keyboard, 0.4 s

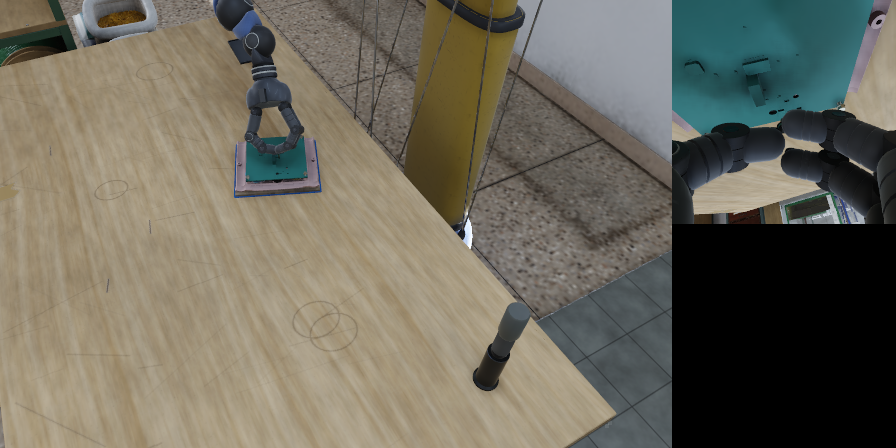R -135 858 991, 16 77 -62, 97 -24 -5, 0, tips 0 -11 159, 15 8 160, -15 9 160. Base. Camera 1696, 1 75 66, 100 -1 0

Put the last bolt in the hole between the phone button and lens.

> d3 r1 s3 i8 q3 j2
